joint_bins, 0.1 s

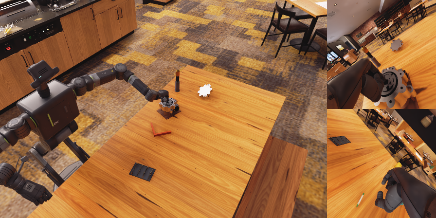R joints 93 86 -70 109 94 -72 4, 429 -403 303, 0 0 -100, 94 34 0, 11, tips 17 29 106, 17 65 108, 6 44 74, -10 40 66, -21 39 60. L joints 77 77 -91 85 31 -84 112, 439 674 131, 9 32 -94, 1 -95 -32, 0, tips 21 -44 81, 18 -48 125, 6 -43 74, -10 -40 66, -22 -39 59. Torso joints 276. Base. Camera 1228 -563 1383, -41 61 -67, 84 54 -2

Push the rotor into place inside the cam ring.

128 128 128 128 128 128 128 28 128 128 128 128 128 128 128 128 128 128 128 128 128 128 128 127 128 127 128 126 128 130 0 128 128 128 128 128 128 128 128 128 128 128 128 128 128 128 128 128 128 128
